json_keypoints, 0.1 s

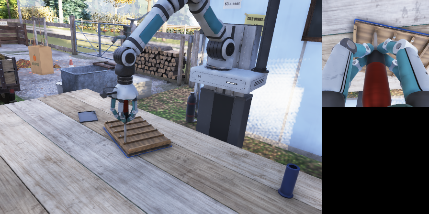R 619 -117 911, -1 0 -100, -88 -47 0, 19, tips 0 -18 145, 18 -6 145, 10 14 145, -10 14 145, -17 -5 146. Base. Camera 1223 552 1293, -73 -59 -34, -64 77 5
{"arm": {"points": [619.3, -117.7, 1030.9, 635.9, -108.0, 910.9, 601.3, -126.5, 911.0], "thumb": [0.0, -18.3, 145.1], "index": [17.6, -5.5, 145.1], "middle": [10.3, 14.2, 145.2], "ring": [-10.0, 13.7, 144.9], "little": [-16.6, -5.5, 145.5]}, "base": [0.0, 0.0, 0.000]}

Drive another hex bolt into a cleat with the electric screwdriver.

{"arm": {"points": [618.1, -118.0, 1024.5, 628.2, -111.6, 904.5, 606.8, -123.0, 904.6], "thumb": [2.0, 1.7, 132.1], "index": [-12.2, 2.5, 122.8], "middle": [-3.5, -4.9, 130.7], "ring": [7.4, -10.7, 122.6], "little": [11.4, 0.4, 125.7]}, "base": [0.1, -0.1, 0.000]}
